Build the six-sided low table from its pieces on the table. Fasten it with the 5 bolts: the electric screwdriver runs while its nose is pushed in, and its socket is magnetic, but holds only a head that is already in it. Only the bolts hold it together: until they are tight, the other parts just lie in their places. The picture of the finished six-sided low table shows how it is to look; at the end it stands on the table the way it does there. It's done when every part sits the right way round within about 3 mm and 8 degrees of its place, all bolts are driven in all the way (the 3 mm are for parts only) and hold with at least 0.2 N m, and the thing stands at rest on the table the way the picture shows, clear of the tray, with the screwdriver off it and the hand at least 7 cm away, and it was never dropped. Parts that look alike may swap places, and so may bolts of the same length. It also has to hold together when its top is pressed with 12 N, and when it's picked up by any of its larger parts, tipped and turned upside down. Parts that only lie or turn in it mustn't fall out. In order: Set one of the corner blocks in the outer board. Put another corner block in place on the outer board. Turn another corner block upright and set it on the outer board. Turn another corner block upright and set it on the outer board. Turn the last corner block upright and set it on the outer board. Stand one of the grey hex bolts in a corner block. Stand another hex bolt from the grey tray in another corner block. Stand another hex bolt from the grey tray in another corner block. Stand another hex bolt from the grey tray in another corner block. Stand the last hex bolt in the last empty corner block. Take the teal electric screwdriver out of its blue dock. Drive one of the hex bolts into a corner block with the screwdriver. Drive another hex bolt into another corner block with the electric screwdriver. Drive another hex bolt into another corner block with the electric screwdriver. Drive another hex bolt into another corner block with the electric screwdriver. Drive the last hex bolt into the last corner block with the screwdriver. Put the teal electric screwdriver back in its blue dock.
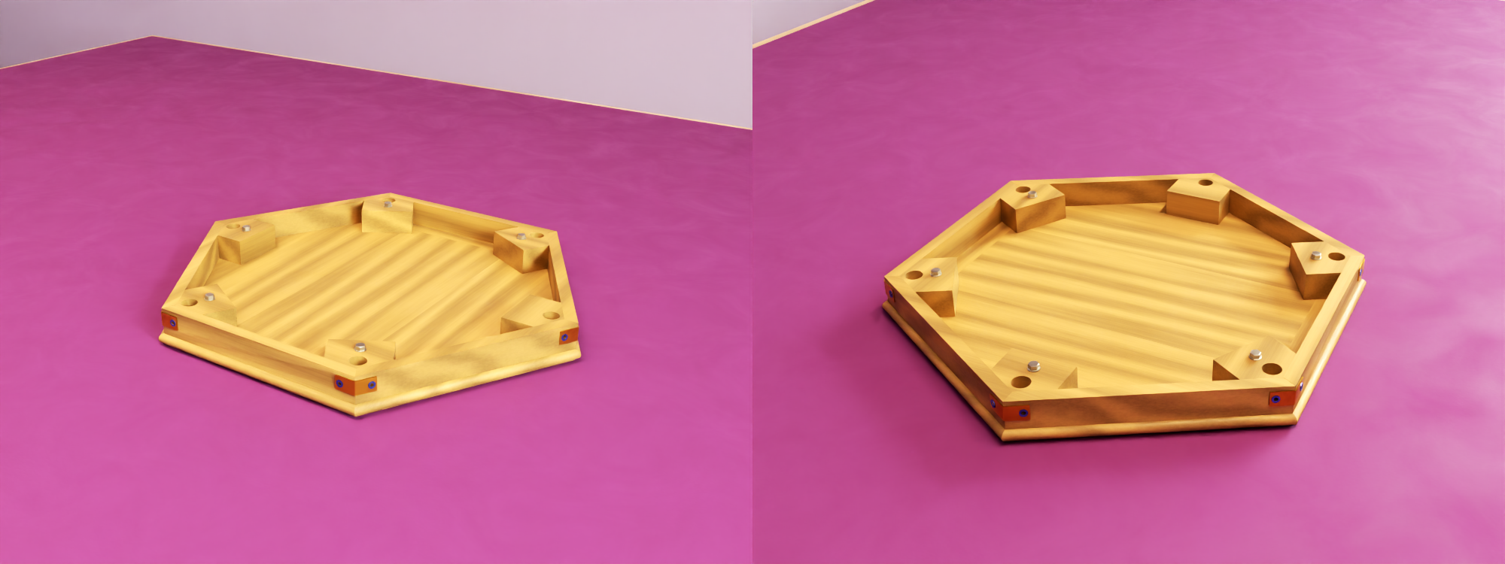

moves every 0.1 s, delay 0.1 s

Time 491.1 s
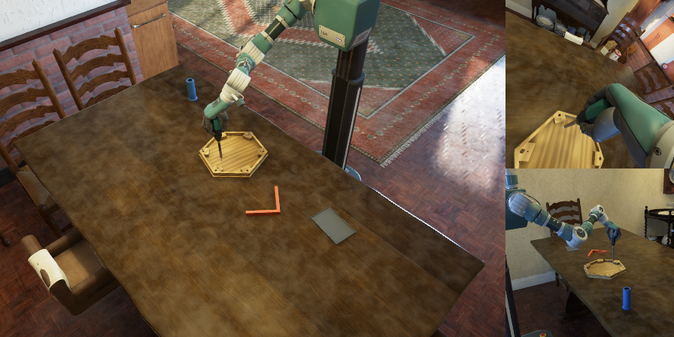C546 R458758549502600496403501475025t515525624i524564625m506567625r490543556l478542551e493730638

hold
hold
hold
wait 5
R506498507
R513497516
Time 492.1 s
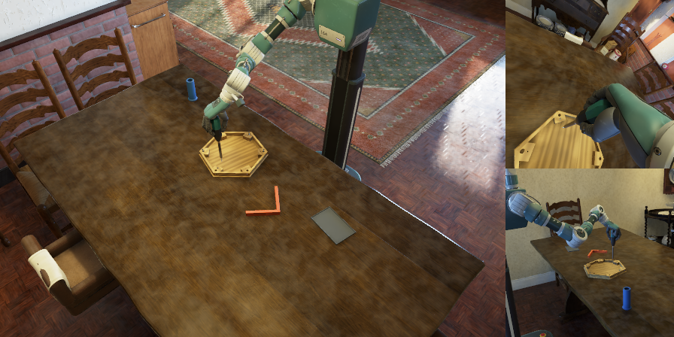C546 R458758550502600496403501475025t515525624i524564625m506567625r490543556l478542551e493730639

R518497525
R521498529501501501500
R522499530
R523499530e499509525
R523499530500501501500
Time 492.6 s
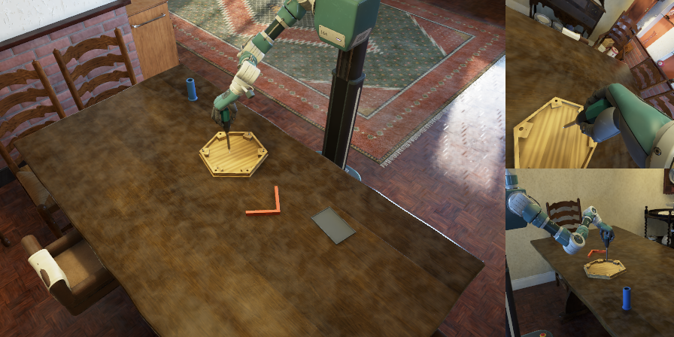C546 R468758564501600496403500476025t515525624i524564625m506567625r490543556l478542551e493736652

R522499531
R522500530
R521500528501500500500
R520501526
R518501524501501501500e502502520
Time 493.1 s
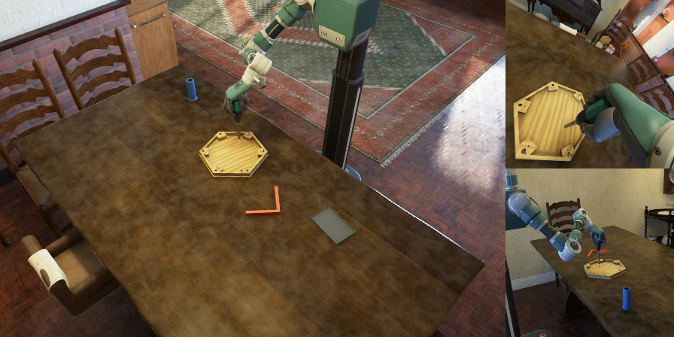C546 R479758579500600496403499477025t515525624i524564625m506567625r490543556l478542551e495740665

R516501521
R514501518
R512501516
R511500514
R509499511
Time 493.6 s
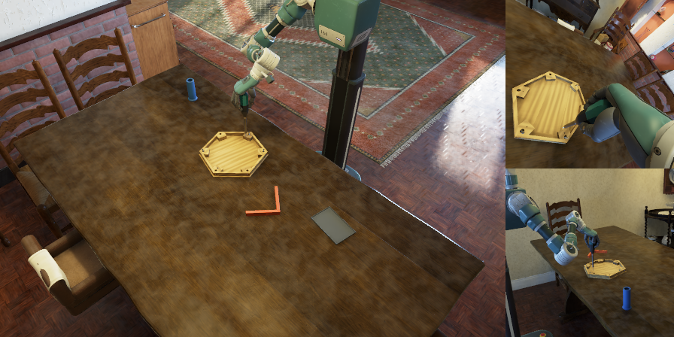C546 R486759589499600496402498478025t515525624i524564625m506567625r490543556l478542551e497742673

R508499509
R506499506
hold
hold
hold
hold
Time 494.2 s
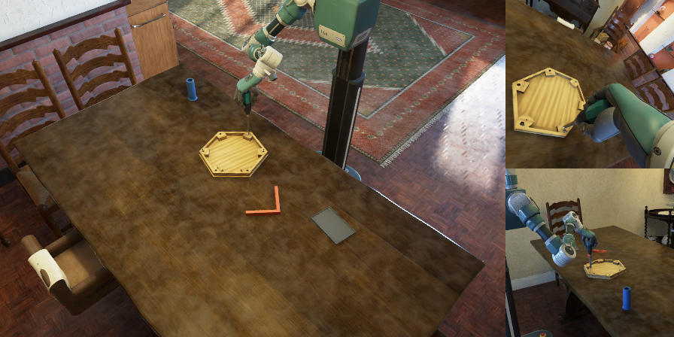C546 R488760592499600496402499478025t515525624i524564625m506567625r490543556l478542551e498742675

hold
R501498500500501501500
hold
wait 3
Ri497486496m500483493
Rt503529490
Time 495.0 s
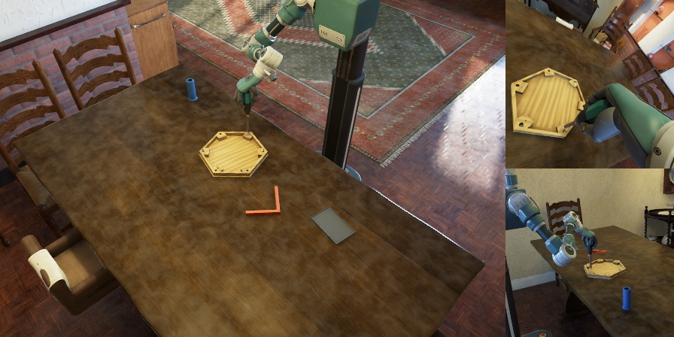C546 R487759592499600496402498479025t515525624i524564625m506567625r490543556l478542551e498742675

hold
Rm500484493
Ri498486495
hold
Rt502530490
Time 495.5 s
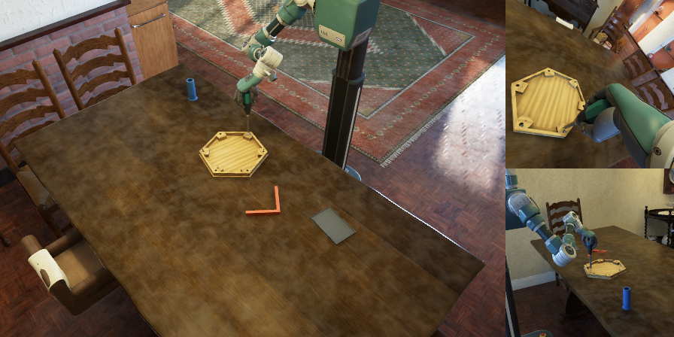C546 R487759592499600496402498479025t516525624i523564625m506567625r490543556l478542551e498742675

hold
hold
hold
Rt502530489
hold
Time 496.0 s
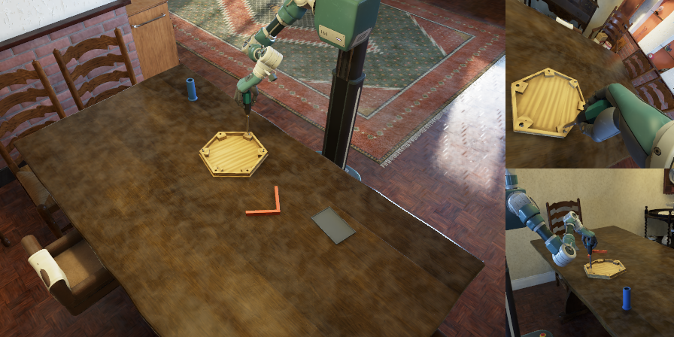C546 R487759592499600496402498479025t516525624i524564625m507567625r490543556l478542551e498742675

hold
hold
R500498498
R499498497
hold
hold
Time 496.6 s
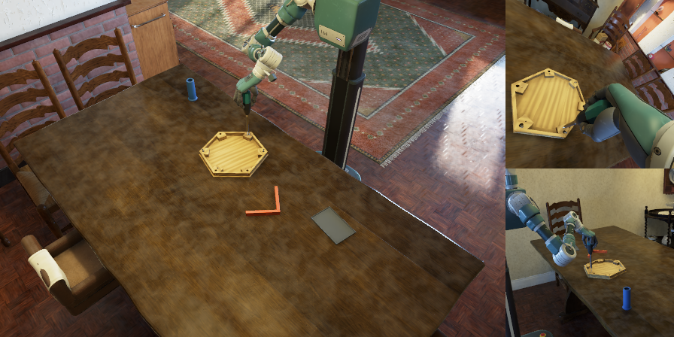C546 R487759591499600497402498479025t516525624i524564625m507567625r490543556l478542551e497742674

hold
hold
hold
hold
hold
hold
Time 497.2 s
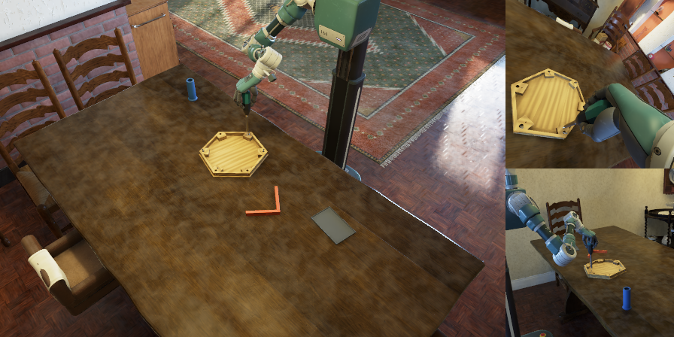C546 R487759591499600496402498479025t516525624i524564625m507567625r490543556l478542551e497742674

hold
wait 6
Rt501530489
hold
hold
Rt502530489
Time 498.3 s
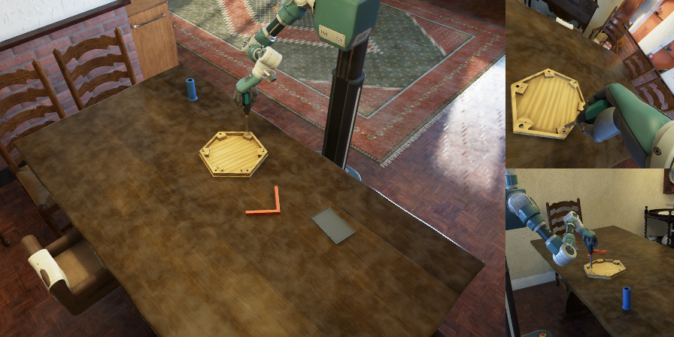C546 R487759591499600496402498479025t515525624i524564625m507567625r490543556l478542551e497742674

Rt503530489
hold
hold
hold
R503498501
R503498502
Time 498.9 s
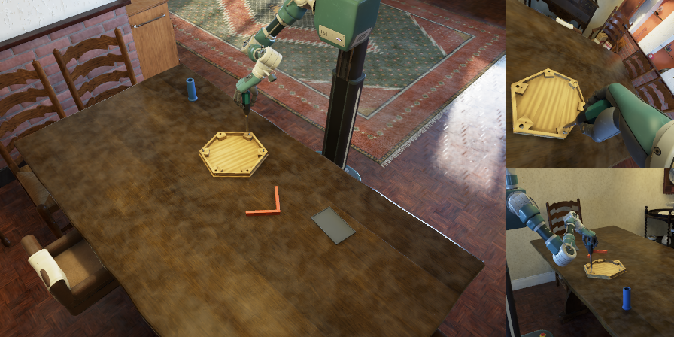C546 R487759591499600496402498479025t515525624i524564625m507567625r490543556l478542551e498742674

hold
hold
hold
hold
hold
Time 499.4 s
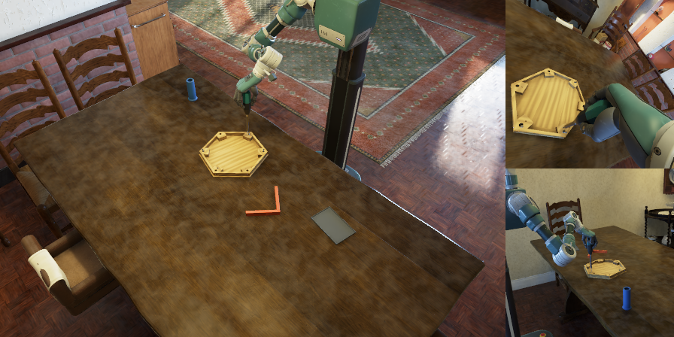C546 R487759592499600496402498479025t515525624i524564625m507567625r490543556l478542551e498742675

hold
Rt503530489
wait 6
Ri498487495
hold
hold
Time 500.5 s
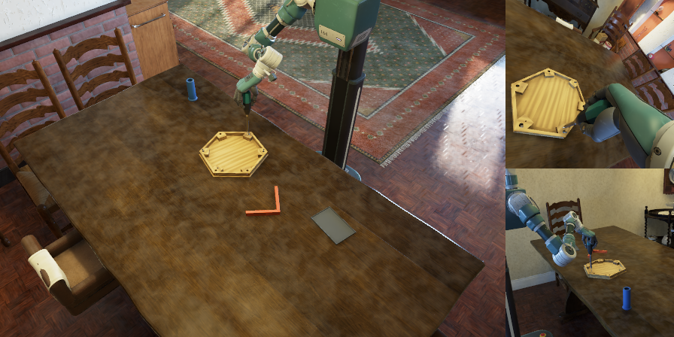C546 R487759592499600496402498479025t515525624i524564625m507567625r490543556l478542551e498742675

Rt503530489
hold
hold
hold
hold
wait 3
